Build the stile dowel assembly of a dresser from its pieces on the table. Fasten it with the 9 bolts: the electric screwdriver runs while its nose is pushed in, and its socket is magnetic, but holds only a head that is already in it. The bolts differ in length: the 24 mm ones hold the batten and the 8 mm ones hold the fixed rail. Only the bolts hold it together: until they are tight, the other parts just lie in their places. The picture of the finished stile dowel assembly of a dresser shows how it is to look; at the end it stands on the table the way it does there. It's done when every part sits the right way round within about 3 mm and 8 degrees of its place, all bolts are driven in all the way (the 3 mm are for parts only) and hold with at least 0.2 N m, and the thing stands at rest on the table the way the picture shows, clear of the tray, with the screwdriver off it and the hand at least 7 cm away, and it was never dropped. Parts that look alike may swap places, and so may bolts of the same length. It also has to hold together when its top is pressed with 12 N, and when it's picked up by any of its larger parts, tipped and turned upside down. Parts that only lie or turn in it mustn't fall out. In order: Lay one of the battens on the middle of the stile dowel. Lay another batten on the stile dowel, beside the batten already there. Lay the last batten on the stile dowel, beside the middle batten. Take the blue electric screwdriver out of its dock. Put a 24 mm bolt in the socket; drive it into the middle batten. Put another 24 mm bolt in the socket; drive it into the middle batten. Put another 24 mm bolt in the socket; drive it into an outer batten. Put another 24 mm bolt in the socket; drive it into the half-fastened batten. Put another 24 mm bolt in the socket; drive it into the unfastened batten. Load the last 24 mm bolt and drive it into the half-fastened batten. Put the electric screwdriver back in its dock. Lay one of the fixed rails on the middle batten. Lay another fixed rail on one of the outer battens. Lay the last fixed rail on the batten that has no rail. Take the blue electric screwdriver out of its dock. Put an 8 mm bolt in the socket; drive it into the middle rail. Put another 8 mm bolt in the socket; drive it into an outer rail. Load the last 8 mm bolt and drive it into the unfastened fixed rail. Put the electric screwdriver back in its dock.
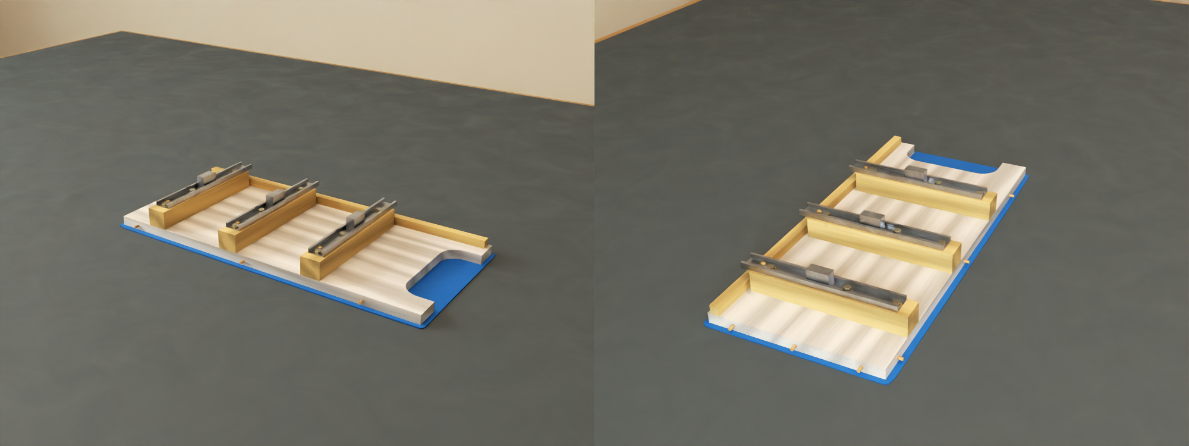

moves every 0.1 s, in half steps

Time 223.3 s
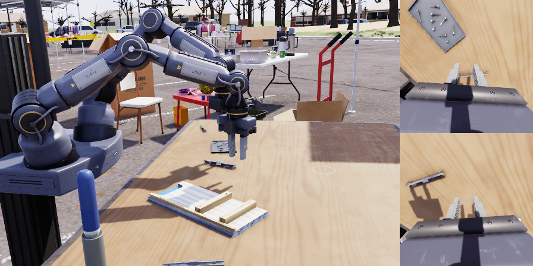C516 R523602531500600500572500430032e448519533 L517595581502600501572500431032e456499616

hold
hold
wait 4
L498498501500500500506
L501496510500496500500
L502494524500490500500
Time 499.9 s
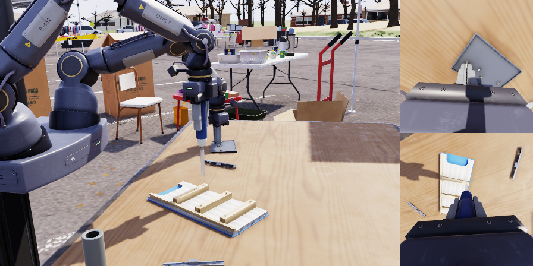C516 R495571505500600500547500588031e431474482 L511619624500600500547500412002e476511573

R486466524500494500500 L497476497500502500500
R478450536502490499500 L495466494497506500500
R472438547502488499500 L491458479490516501500
R467434551500486500500 L485456460481526503500e490466503
R467428554500484500500 L478456440473542502500
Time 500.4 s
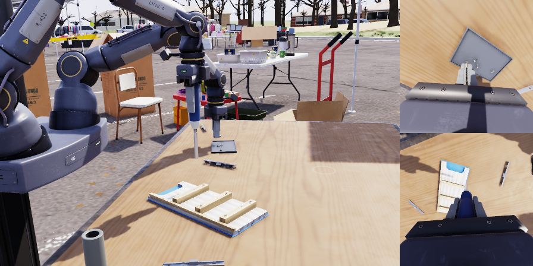C516 R490558515500600500540500592031e425469484 L510611620499600493537494407002e474504573

R468430555500484500500 L472460429466552500500
R466432557500486500500 L469460422459558495500
R468432558500486500500 L470458421457558492500
R470438554500486500500 L470460418454558489500
R473446549500488500500 L469464416454556486500
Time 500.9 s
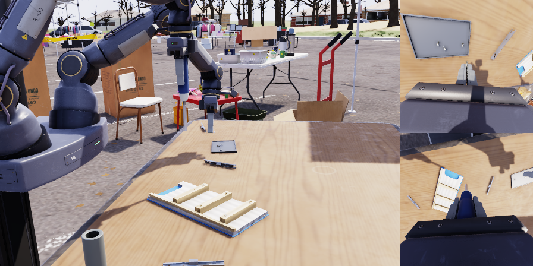C516 R482541530500600500527500596031e418465488 L503601601492592462489461409002e468494580

R480468535500492500500 L470468418455554480500
R485486523500494500500 L474470415455552477500
R491500511 L472472414453550474500e492498525
R496504501 L469474416452546470500
R497504497 L469472419451544466500
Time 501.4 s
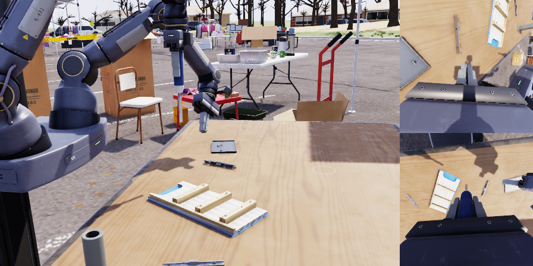C516 R480538536500600499523501597031e417465491 L496594579485573433443438446002e465491587

L469472419451542463500
L470474421451538460500
L472478422450534459500
L470482423448528457500
L470486421449526454500e511536519
